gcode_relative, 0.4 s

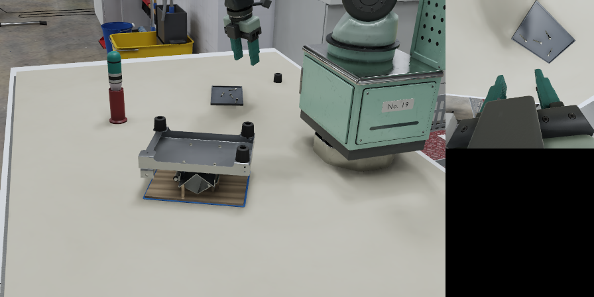R 148 -371 140, -22 -12 -97, 46 -89 1, 52. Camera 674 1009 591, -28 -85 -45, -95 31 2

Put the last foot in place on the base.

G91 G1 X-71.7 Y-43.6 Z-7.0 A2.0 B-4.0 C-8.6 S52.3
